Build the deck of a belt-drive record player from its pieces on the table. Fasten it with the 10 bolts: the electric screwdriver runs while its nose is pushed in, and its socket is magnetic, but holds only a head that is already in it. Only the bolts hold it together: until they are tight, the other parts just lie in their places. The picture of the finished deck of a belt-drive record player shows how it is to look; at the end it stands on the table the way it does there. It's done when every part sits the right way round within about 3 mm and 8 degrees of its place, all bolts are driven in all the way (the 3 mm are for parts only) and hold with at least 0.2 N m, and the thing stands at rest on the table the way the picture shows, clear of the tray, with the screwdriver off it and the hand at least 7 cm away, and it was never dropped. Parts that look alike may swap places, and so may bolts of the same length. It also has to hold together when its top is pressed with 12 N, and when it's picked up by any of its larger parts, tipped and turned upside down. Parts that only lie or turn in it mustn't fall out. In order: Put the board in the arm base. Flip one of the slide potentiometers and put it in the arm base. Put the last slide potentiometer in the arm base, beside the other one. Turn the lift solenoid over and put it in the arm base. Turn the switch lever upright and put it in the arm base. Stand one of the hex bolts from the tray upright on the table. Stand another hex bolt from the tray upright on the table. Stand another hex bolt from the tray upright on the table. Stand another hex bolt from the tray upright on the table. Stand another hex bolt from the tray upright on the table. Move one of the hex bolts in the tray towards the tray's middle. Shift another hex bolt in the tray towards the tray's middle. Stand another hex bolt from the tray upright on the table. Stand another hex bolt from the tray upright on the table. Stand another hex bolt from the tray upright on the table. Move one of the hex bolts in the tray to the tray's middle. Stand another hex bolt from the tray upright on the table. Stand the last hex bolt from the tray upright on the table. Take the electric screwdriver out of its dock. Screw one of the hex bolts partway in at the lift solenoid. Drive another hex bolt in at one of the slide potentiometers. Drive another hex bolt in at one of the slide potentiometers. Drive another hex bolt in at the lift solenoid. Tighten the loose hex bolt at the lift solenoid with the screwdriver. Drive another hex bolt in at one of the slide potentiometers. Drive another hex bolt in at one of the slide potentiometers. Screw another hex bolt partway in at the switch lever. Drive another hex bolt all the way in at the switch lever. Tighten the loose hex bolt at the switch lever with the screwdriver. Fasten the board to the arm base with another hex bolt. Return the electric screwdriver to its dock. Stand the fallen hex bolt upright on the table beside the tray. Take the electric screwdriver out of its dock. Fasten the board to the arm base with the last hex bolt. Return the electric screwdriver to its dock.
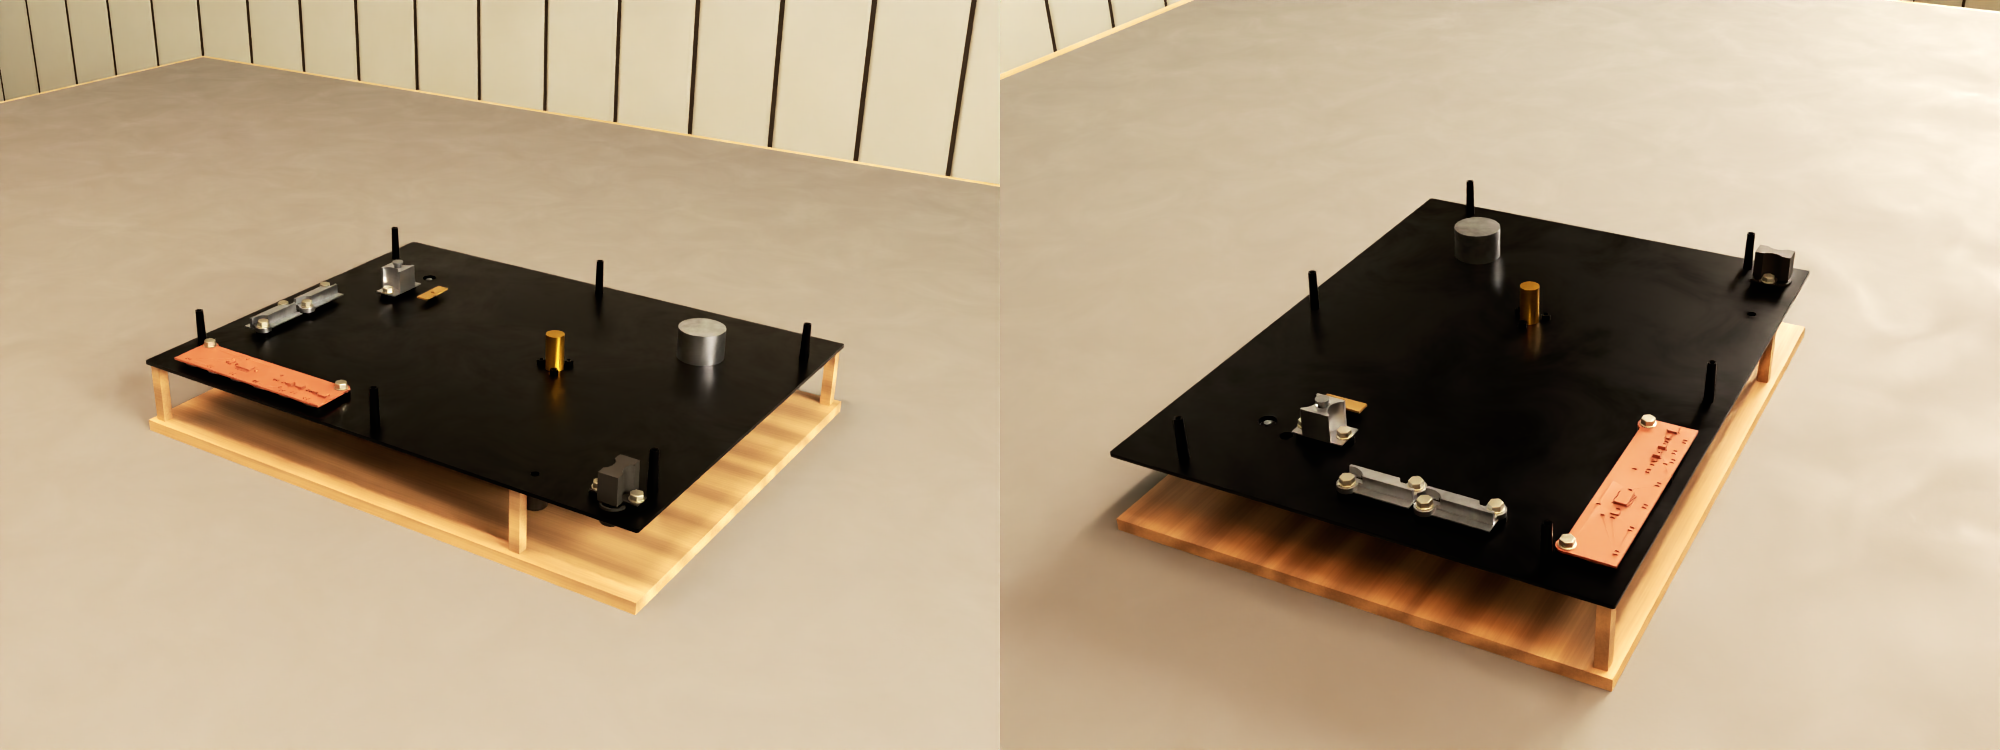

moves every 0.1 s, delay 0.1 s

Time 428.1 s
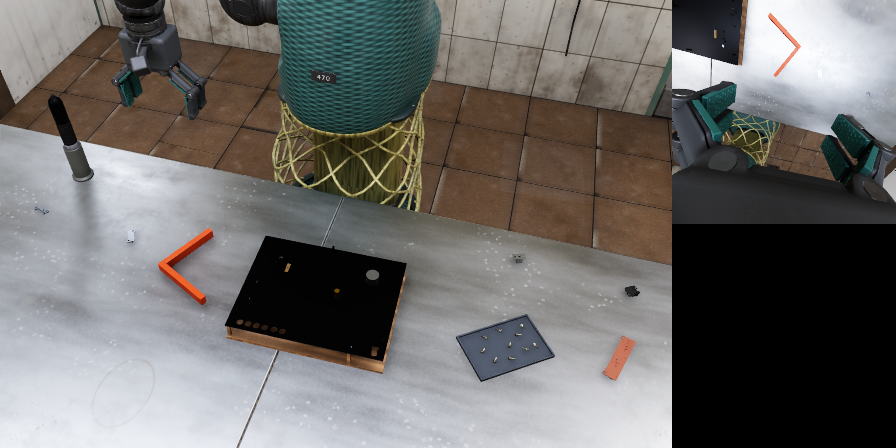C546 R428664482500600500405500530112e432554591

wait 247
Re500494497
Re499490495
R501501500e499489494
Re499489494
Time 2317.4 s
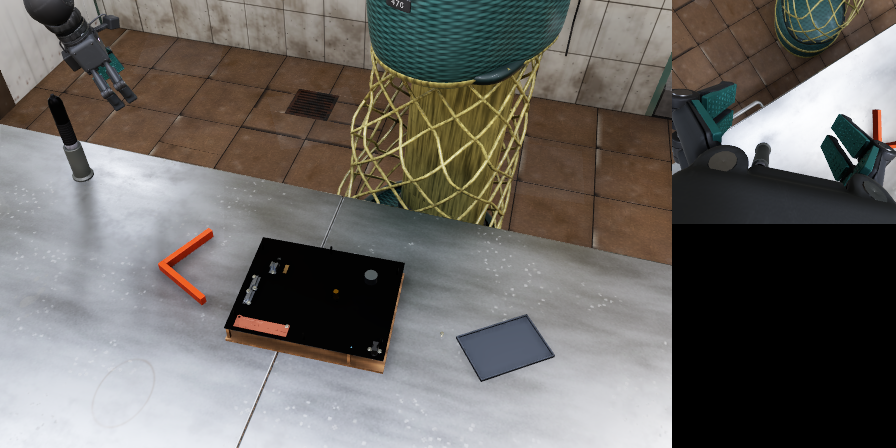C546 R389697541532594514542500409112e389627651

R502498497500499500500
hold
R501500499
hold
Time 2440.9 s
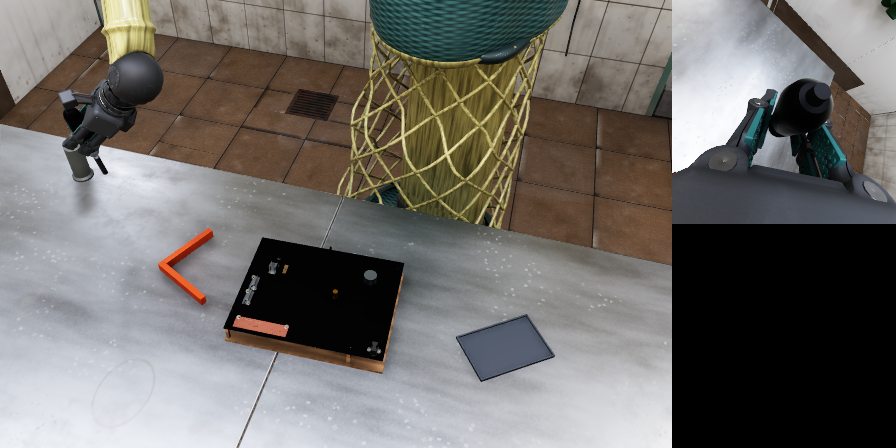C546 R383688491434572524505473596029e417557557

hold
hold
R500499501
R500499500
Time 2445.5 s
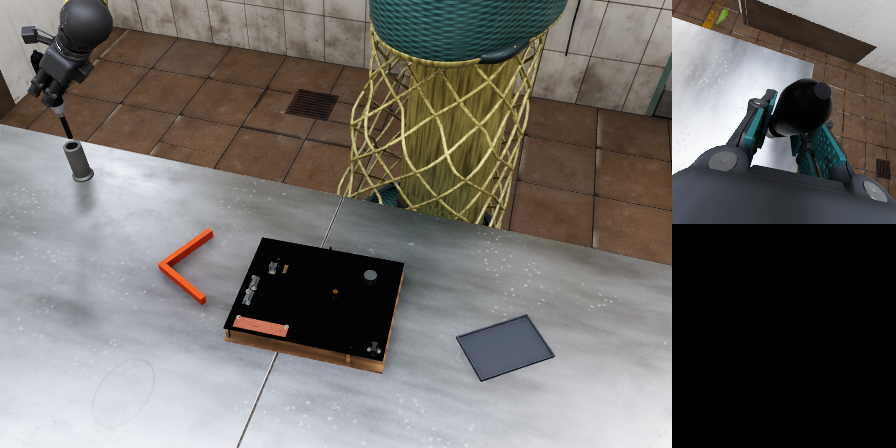C546 R357686527439576522533499595029e403553595

R499503503
hold
hold
hold
hold
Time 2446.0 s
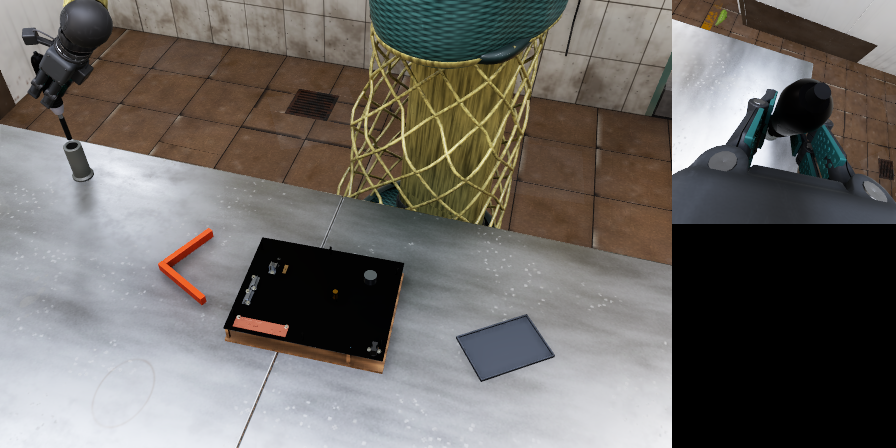C546 R356687528439576522533499594029e402554596

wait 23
R501502501
R500508502e496508501
R499516502
R500523501499500500500
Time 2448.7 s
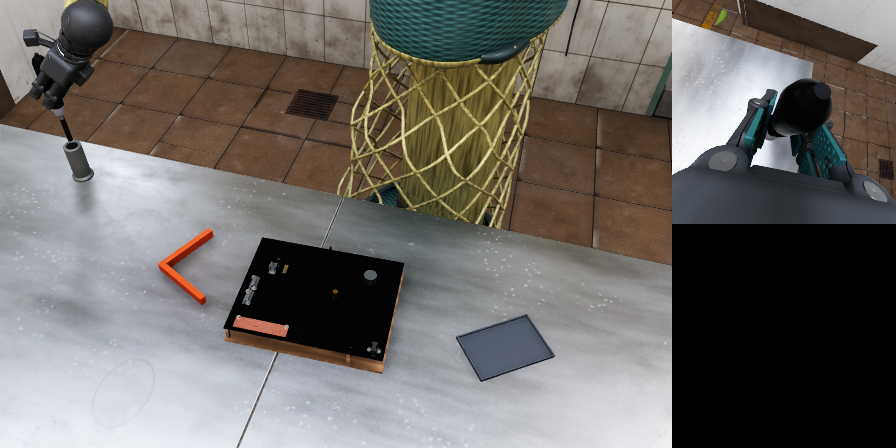C546 R356689529439576522533499594029e402556596

R501528500
R501529500
R501526500
R501520500
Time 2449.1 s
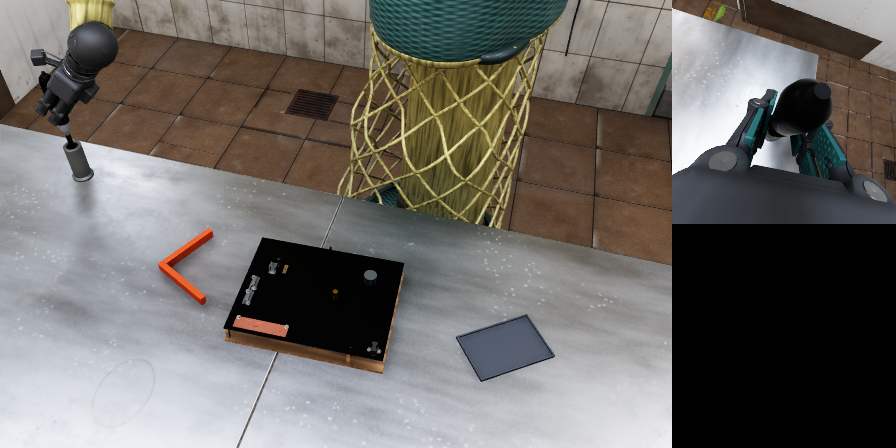C546 R356701529439576522533500594029e399563592

R501514500
R501510500
R501506499
hold
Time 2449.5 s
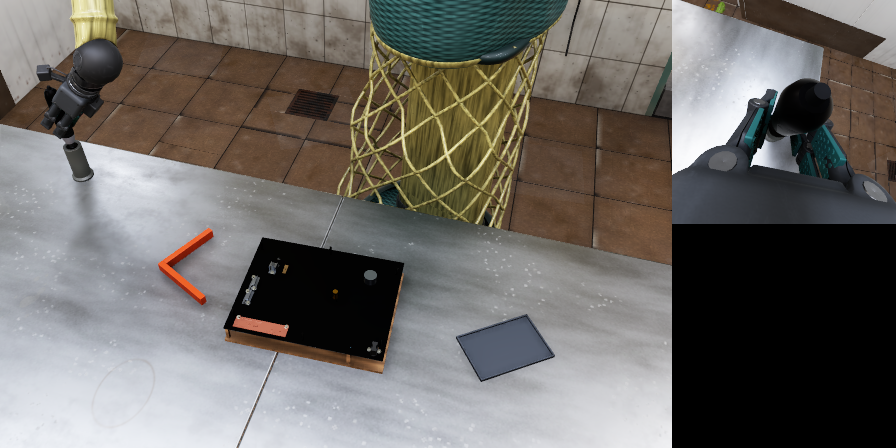C546 R356708529439576521533500594029e398568589

hold
hold
hold
R501499500
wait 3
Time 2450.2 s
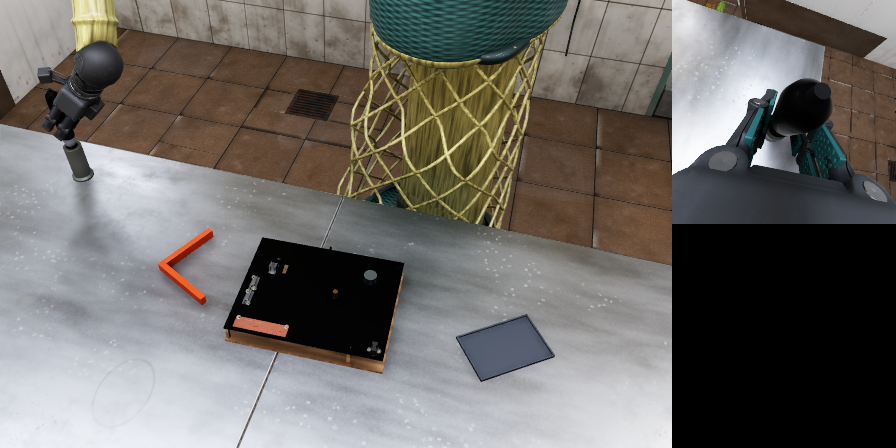C546 R356709529439576521533500594029e398568588

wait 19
R501499501
R501501501
R501502501
R501503501
R501503501
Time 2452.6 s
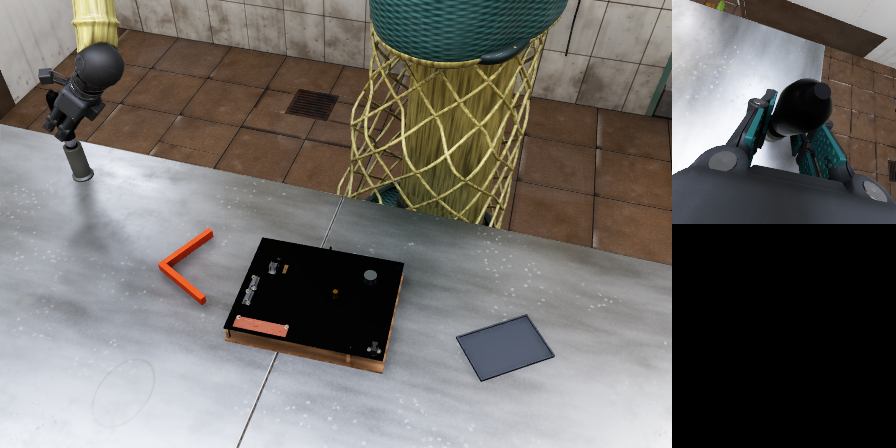C546 R356710530439576521533500594029e397569588

R500503500
R500502500
R501502500
R501502500
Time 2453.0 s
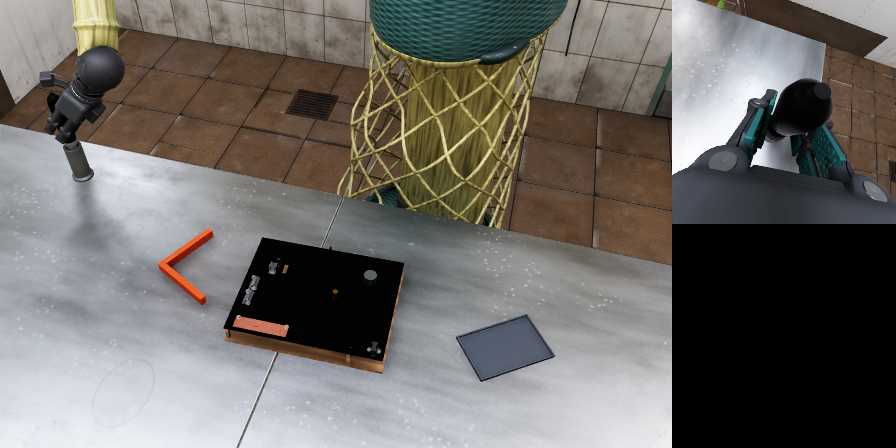C546 R355712530439576521533500594029e397570588

R501502500
hold
R501498500
hold
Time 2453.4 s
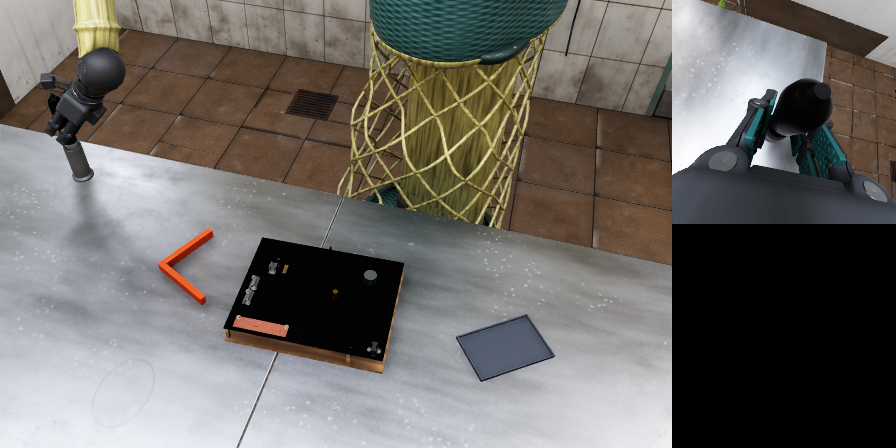C546 R356713530439576521533500594029e397571587

hold
R501499500
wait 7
R500499499501500501500
R500500499
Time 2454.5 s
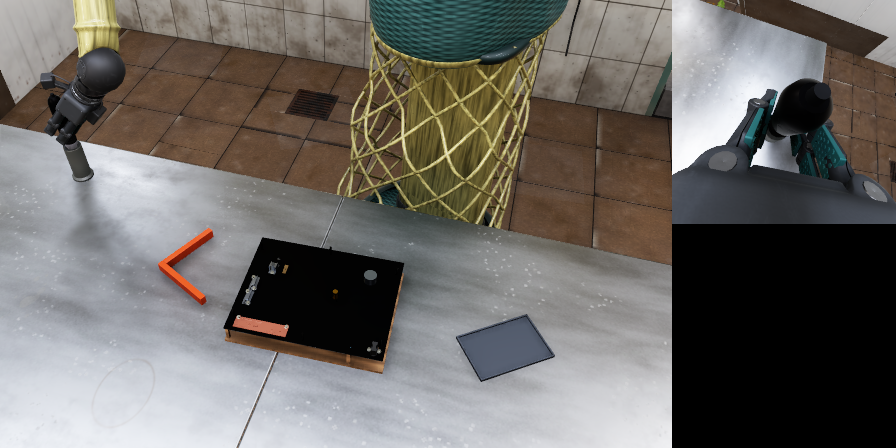C546 R356713530439576521533500594029e397571587

R500502499
R501498500
R500497500
hold
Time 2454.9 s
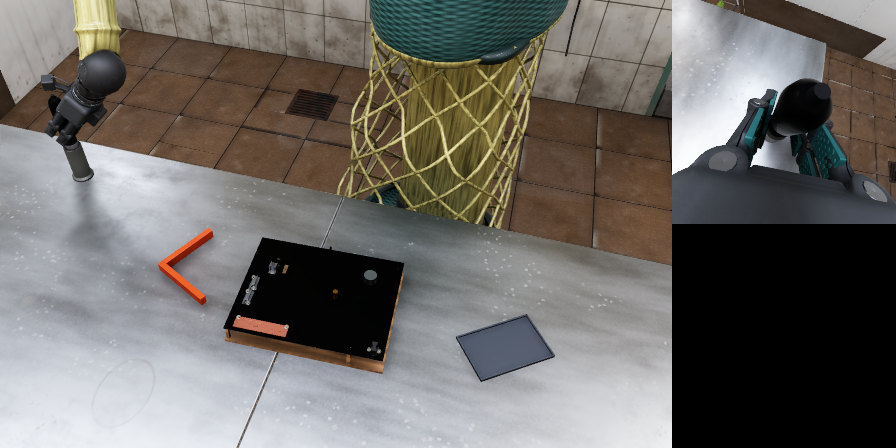C546 R356713529438575522533500594029e397571586

hold
hold
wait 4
R500500500500500500533
hold
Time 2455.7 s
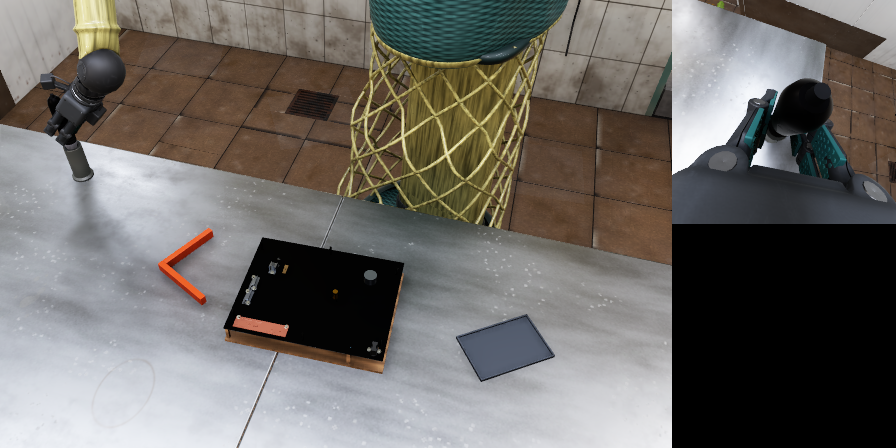C546 R355713529438576522533500594029e397571586

hold
hold
R502499500
R508499498
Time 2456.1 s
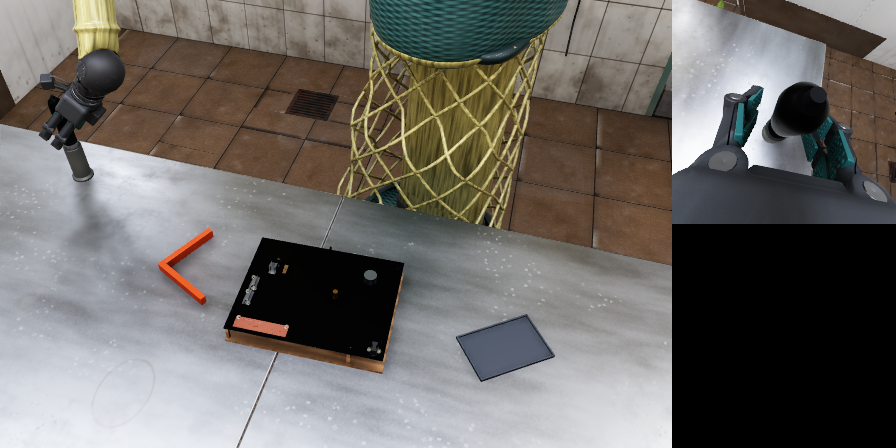C546 R355713529438576522533500594062e397571586

R514497495
R522493492
R529488491
R534483490
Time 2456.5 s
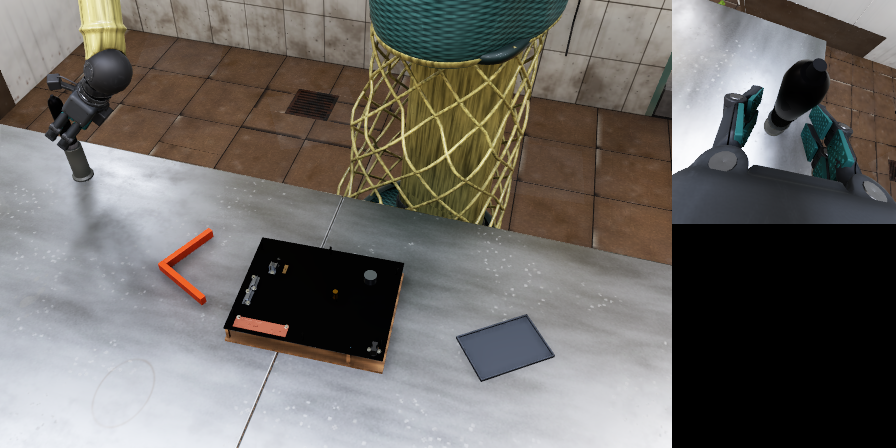C546 R361712527438576522533500594062e398569584

R535480489
R528483490
R519488492
R510494496
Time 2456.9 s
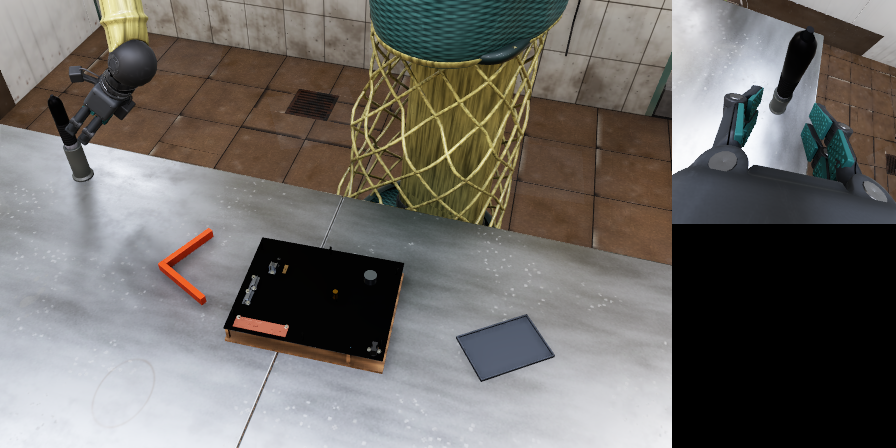C546 R374704523438575521533500595062e402563581

hold
hold
hold
hold
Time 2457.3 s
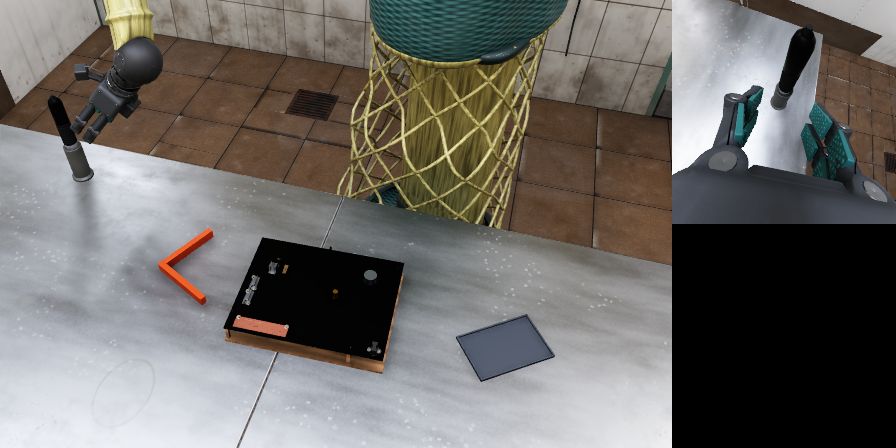C546 R377703522438576522533500594062e403562580

hold
hold
hold
hold
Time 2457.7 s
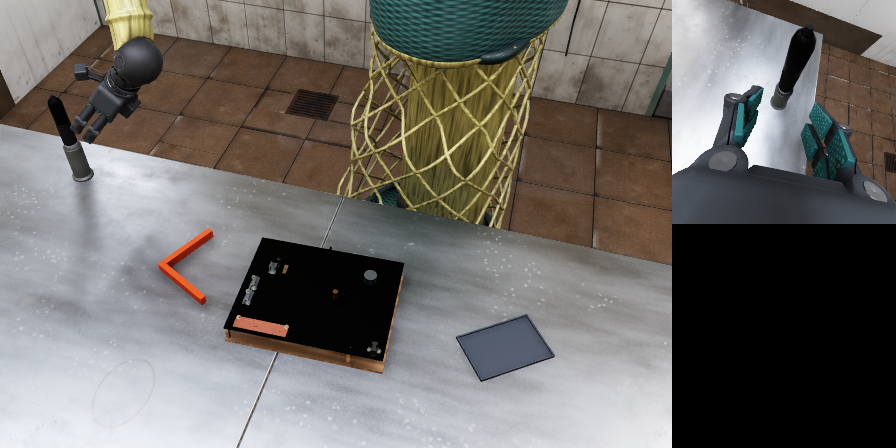C546 R377703522438576522533500594062e403562580

hold
hold
hold
hold
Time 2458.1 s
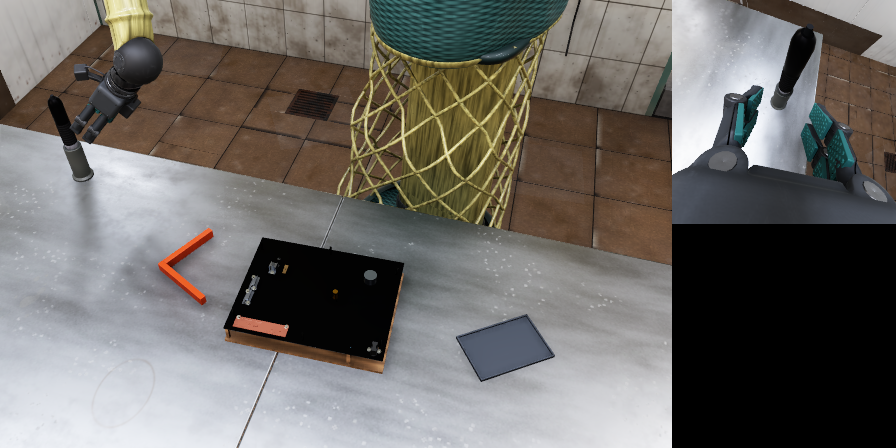C546 R377703522438576522533500594062e403562580

done
